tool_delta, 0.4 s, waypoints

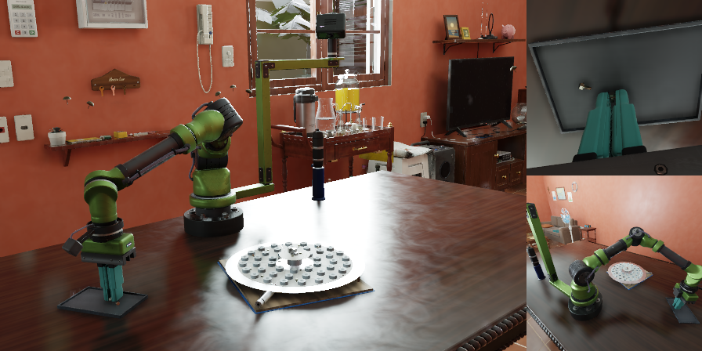R -318 453 1013, 1 100 3, -96 0 29, 6. Camera 1228, -1 21 98, 100 3 0

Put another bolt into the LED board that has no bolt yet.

R500500496500500501518
